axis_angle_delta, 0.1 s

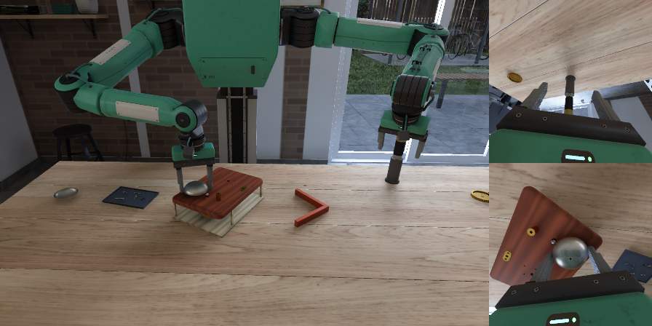R 511 -82 94, 0 0 -100, 27 -96 0, 69. L 429 504 181, -39 21 -90, -53 -85 4, 90. Base. Camera 1284 92 537, -90 -4 -43, -4 100 -1

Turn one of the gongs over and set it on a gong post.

right position: 0.0 0.0 0.1; rotation: 0.64 -0.77 -0.09 0.1; gripper: 6.0
left position: -0.3 3.1 -1.1; rotation: -0.13 -0.26 -0.96 9.5; gripper: 9.2
base: 0.0 0.0 0.0
